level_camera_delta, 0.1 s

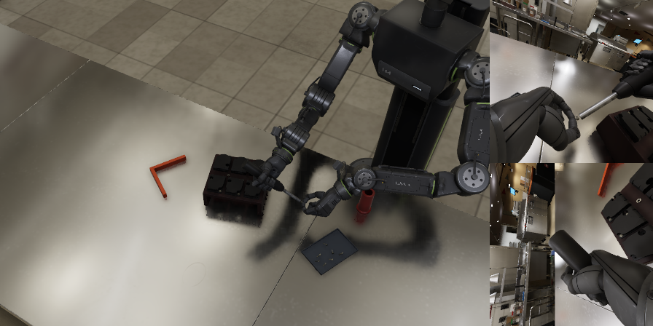R 42 1106 842, -14 -14 -98, -74 67 1, 0, tips 29 54 86, 17 30 60, 4 29 59, -8 25 56, -18 24 54. L 170 1223 872, -76 53 37, 33 -17 93, 0, tips 15 -34 90, 16 -44 92, 6 -37 57, -8 -35 51, -18 -34 46. Base. Camera 1326, 0 76 65, 100 0 0

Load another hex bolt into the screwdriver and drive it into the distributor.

R500500500500500500500t500502499i502508488m501509488r499512487l499510485 L498499501t501499500i501503498m500500500r500500500l500500500 B500500500
